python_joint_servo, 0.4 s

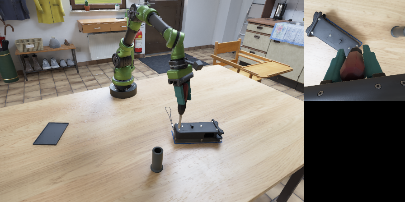R joints 31 28 -17 77 -4 71 135, 408 -345 220, 27 -12 -96, -42 -91 -1, 34. Camera 453 -982 584, -22 83 -52, 96 28 3
arm.servo_j([0.539, 0.488, -0.293, 1.351, -0.067, 1.239, 2.348])
arm.gripper.move(0.034)

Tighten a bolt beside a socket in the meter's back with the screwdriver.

arm.servo_j([0.539, 0.492, -0.291, 1.362, -0.054, 1.214, 2.350])
arm.gripper.move(0.000)
